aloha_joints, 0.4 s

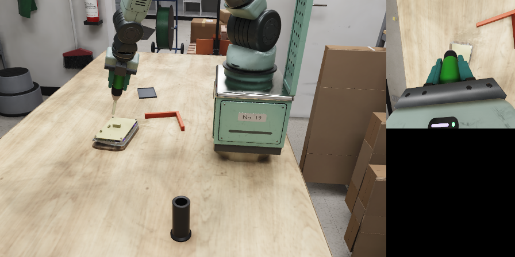R joints -46 36 -40 131 -14 7 -72, 411 -33 188, 29 -35 -89, -95 -21 -23, 36. Camera 110 936 563, 5 -88 -47, -100 -7 3
[-0.807, 0.633, -0.706, 2.294, -0.239, 0.125, -1.262, 0.38]

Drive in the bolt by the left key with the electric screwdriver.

[-0.565, 0.455, -0.405, 2.220, -0.149, 0.364, -1.394, 0.27]
